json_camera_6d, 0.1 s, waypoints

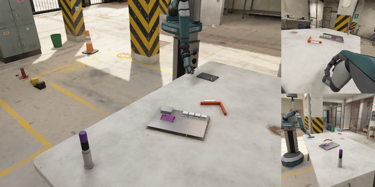R 398 -147 1812, 48 86 17, -51 43 -75, 0, tips 18 38 106, 20 51 108, 7 43 68. Base. Camera 815, -4 -88 -48
{"arm": {"position": [0.398, -0.147, 1.812], "rotation": [0.714, -0.275, -0.643, -0.507, 0.431, -0.747], "gripper": 0.000, "thumb": [0.018, 0.038, 0.106], "index": [0.020, 0.051, 0.108], "middle": [0.007, 0.043, 0.068]}, "base": [0.000, 0.000, 0.000]}

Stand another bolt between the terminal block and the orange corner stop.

{"arm": {"position": [0.394, -0.147, 1.810], "rotation": [0.715, -0.275, -0.643, -0.508, 0.428, -0.748], "gripper": 0.000, "thumb": [0.018, 0.040, 0.105], "index": [0.019, 0.049, 0.107], "middle": [0.007, 0.043, 0.068]}, "base": [-0.001, 0.000, 0.000]}
